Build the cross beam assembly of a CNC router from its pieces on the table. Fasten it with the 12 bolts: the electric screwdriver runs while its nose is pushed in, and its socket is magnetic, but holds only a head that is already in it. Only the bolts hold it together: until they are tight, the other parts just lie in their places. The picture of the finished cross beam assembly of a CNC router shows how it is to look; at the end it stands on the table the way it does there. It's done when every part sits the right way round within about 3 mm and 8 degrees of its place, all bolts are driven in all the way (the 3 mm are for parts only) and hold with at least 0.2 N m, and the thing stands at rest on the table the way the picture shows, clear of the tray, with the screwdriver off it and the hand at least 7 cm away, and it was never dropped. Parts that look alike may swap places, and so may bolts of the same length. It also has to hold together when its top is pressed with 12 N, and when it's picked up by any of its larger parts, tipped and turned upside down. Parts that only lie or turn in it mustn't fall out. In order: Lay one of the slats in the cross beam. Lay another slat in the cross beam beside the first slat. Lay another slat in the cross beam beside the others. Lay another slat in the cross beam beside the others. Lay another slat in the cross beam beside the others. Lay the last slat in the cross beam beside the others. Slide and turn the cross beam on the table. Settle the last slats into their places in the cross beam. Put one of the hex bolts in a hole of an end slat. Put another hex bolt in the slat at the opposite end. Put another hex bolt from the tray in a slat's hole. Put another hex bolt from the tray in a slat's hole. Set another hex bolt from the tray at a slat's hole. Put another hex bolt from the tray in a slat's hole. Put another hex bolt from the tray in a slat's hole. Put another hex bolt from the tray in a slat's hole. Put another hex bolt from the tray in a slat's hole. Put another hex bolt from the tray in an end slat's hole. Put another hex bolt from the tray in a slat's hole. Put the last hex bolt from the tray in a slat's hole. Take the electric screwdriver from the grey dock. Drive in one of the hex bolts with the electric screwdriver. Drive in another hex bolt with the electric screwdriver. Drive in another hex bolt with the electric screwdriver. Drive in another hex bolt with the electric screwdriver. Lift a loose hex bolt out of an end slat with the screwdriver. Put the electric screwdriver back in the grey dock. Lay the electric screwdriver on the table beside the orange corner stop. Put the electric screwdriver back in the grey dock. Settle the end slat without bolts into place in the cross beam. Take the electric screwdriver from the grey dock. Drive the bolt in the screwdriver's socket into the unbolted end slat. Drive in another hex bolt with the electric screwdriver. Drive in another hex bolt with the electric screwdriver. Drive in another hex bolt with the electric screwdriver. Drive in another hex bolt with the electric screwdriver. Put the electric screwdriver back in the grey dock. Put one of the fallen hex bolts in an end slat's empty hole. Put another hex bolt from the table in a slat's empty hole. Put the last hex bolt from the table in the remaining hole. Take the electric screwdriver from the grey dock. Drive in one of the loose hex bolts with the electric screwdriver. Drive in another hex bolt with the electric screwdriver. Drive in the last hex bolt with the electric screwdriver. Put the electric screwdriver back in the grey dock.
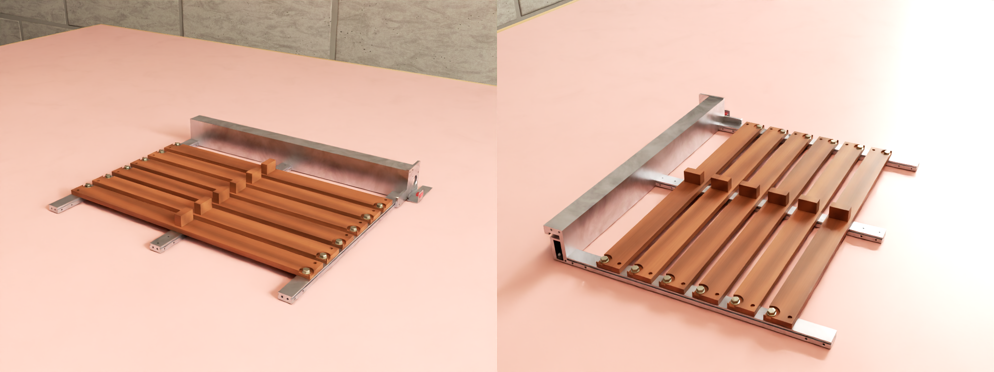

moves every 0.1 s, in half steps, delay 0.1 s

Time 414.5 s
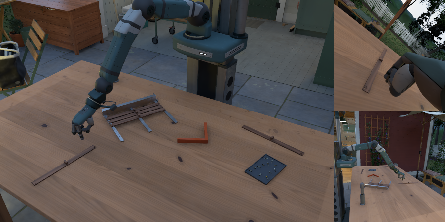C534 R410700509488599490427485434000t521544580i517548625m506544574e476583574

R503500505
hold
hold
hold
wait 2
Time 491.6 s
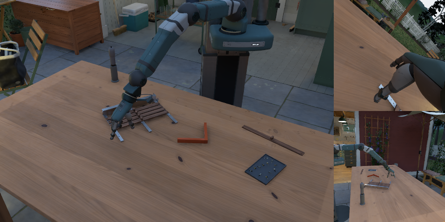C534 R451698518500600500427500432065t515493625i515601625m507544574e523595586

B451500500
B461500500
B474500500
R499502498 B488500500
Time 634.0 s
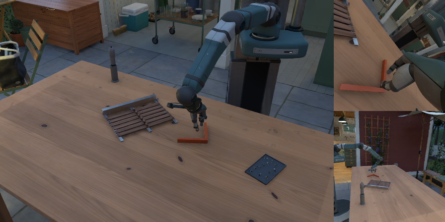C534 R526698526510599493557500582015t516526624i515568625m506544574e557597557

R490500510 B535497421
R493500508500502500500 B534497421
R497500504 B533497425
R504500495 B532498429
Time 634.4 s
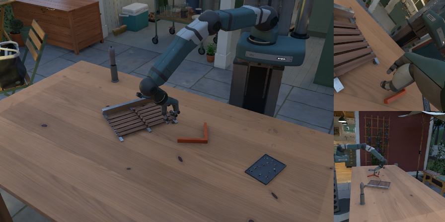C534 R497698540508599490576501565015t516526624i515568625m506544574e535597562

R509500486500498500500 B530498434
R509500484500496500500 B527498439
R508500482500496500500 B524498446
R512500475500494500500 B520499456
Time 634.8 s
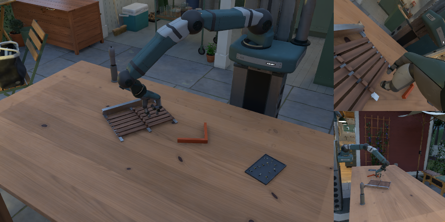C534 R481698550506599489586500551015t516526624i515568625m506544574e524597565

R514498467500492500500 B516499466
R514498463500492500500 B511499475
R514500463500492500500 B506499485
R516500462498490501500
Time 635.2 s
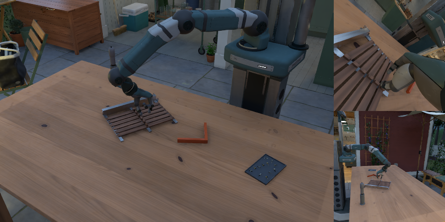C534 R473698552505599489589500546015t516526624i515568625m506544574e517596564

R517498464498492501500
R513498473500494500500
R506500486
hold
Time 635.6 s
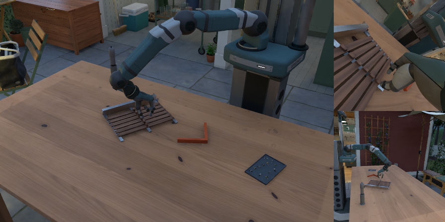C534 R475698545506599489586501551015t516526624i515568625m506544574e518596559

R500500500
hold
R500500500500500500500
R500500500
hold
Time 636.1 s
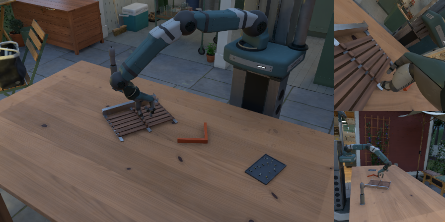C534 R476698544506599489586500551015t516526624i515568625m506544574e518596559

B500500500
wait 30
R500504500i500499500
R498518501t500505499i501495499m500500499
R496532500t500508498i501492498m500500497
R496538500i501493498
R496538502t500505499i500495499m500500497
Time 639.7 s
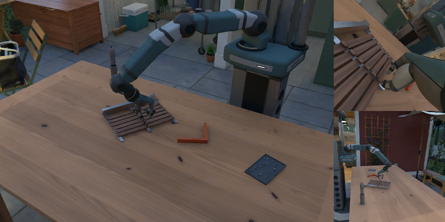C534 R475702544506599489586500551009t516530624i516563624m506544573e518600559

R498530501m500500497
R500520500m500500497
R500510500t499494502i499506502m500499503
Rm500500505
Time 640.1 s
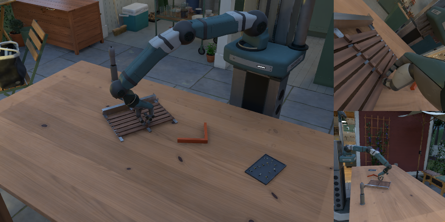C534 R475708544506599489586500551002t516534623i516559624m506544569e518606559

hold
Rt500505500i500496500
hold
Rt500507500
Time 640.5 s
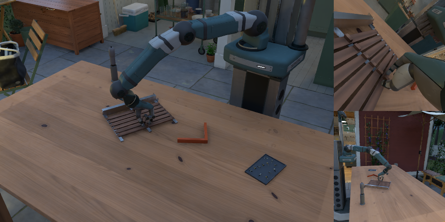C534 R475709544506599489586500551009t515530625i515564625m506543574e518606559

Rt500505500i500495500
Rt500504500
Rt500500499i500495500
Rt500499500i501495500
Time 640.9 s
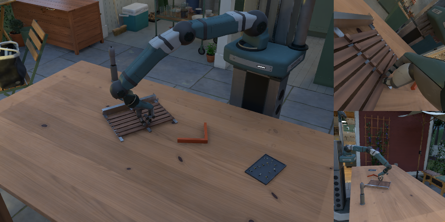C534 R475709544506599489586500551000t515536625i516558626m506544574e518606559

Rt500502500i500498500
Rt501507498i501496498m500500499
Rt501511497i501492497m500500497
hold
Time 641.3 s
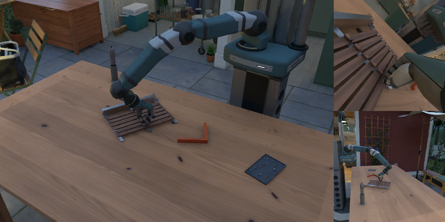C534 R475709544506599489586500551000t515536625i516554626m506544574e518606559

Rm500500497
Rm500500497
Rm500500497
Rm500500497
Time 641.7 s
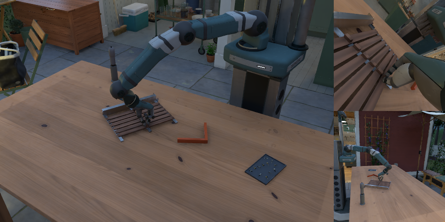C534 R475709544506599489586500551000t515538624i516554625m507544570e518606559

Rm500500497
Rm500500497
R500498500m500500497
R500496500m500500497
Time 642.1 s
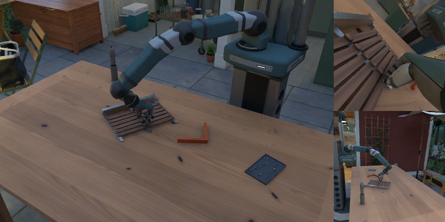C534 R475709544506599489586500551000t515538624i516554625m507544566e518606559

R500492500m500501498
R498486501
R498478501m500501499
R500472500
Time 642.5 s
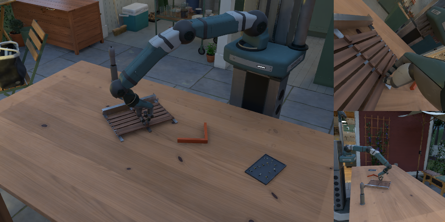C534 R474707544506599489586501551000t515538624i516554625m507545563e518605559

R501464497
R499460498
R500462500
R501470502
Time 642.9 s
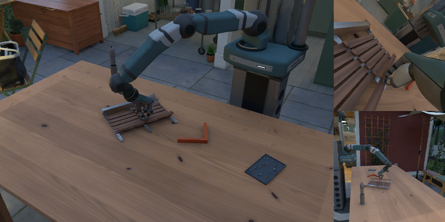C534 R474699544506599489586501551000t515538624i516554625m507545563e518597559

R501480502
R501488502
hold
hold
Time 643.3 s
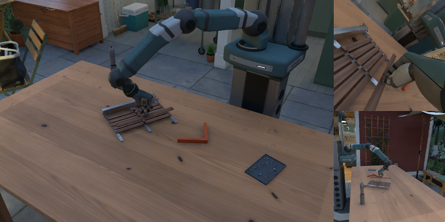C534 R474695544506599489586501551000t515538624i516554625m507545563e519594560

Rt501508498
hold
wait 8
R500494500496498502500
R501486502494494501500
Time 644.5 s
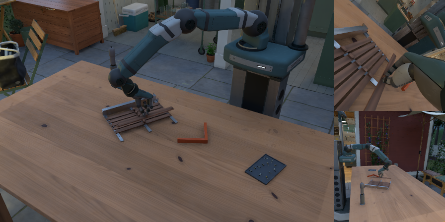C534 R475695544506599489586500551000t515538624i516554625m507545563e519594560

R502482504488488504500
R500482504482482505500
R500480504480478506500
R500480504480478506500
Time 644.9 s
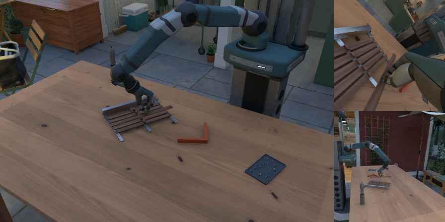C534 R475692545505598481581507558000t515538624i516554625m507545563e520587561

R500480504480476506500
R500480504481474508500
R502480504481474508500
R502480504481474508500
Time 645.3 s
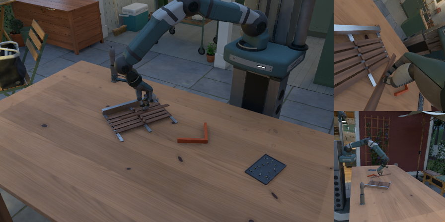C534 R475687545504594467568521570000t515538624i516554625m507545563e522577564

R499480503482474509500
R499480503484474509500
R499482503484474509500
R498484501485472510500
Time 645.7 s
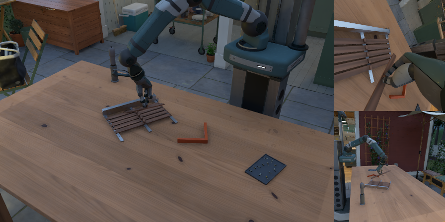C534 R475683546506590456552535578000t515538624i516554625m507545563e525568566

R497484499485472510500
R498484501487472509500
R498486501487472509500
R498486501488472511500
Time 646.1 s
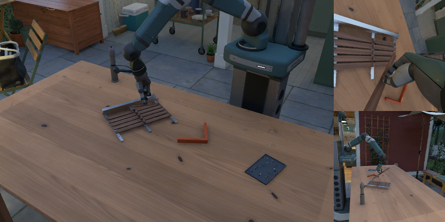C534 R474679546510585448531547583000t515538624i516554625m507545563e528562568

R498488501490472510500
R498490501490470510500
R498494501491470512500
R498494501491470514500
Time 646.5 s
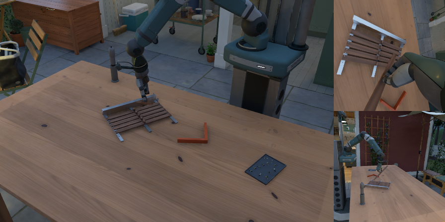C534 R474676546516581444505556583000t515538624i516554625m507545563e531557571

R499494498493470513500
R499496498493470513500
R499500498495470512500
R499500498495470512500
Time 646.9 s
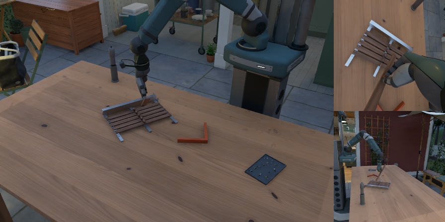C534 R474675545521580443484560579000t515538624i516554625m507545563e533555571

R497502499496468514500
R497502499496468514500
R499506498496470514500
R498508496499470514500
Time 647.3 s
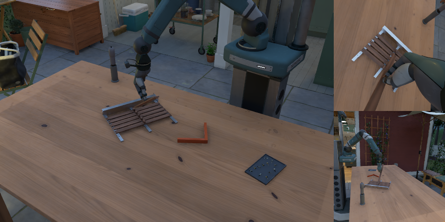C534 R474676545527580446460560570000t515538624i516554625m507545563e534553572

R498508496499468514500
R500510496499468514500
R500512496500468513500
R500512496501468515500
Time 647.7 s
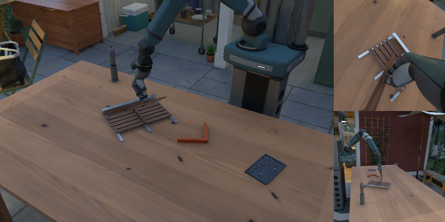C534 R474678545530583452439555557000t515538624i516554625m507545563e534553572

R499514494501468515500
R502514495501468515500
R502516495504468516500
R502518495504468516500
